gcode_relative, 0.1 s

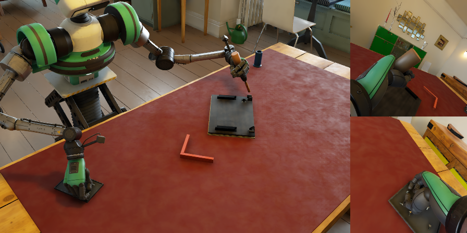R 541 -302 758, 15 16 -97, 71 -70 -1, 5, tips 17 32 106, 18 62 108, 6 43 74, -10 41 66, -22 39 60. L 513 473 952, 35 -91 -23, -90 -26 -34, 0, tips 14 -47 121, 23 -43 123, 5 -46 123, -9 -34 66, -21 -36 66. Base. Camera 1409 -653 1720, -62 54 -58, 66 75 0

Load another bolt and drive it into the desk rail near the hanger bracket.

T1 G91 G1 X0.0 Y0.0 Z0.0 A0.0 B0.0 C0.0 S1.3
T1 M100 (thumb) 0.0 5.6 0.1
T1 M100 (index) -0.2 -5.6 0.4
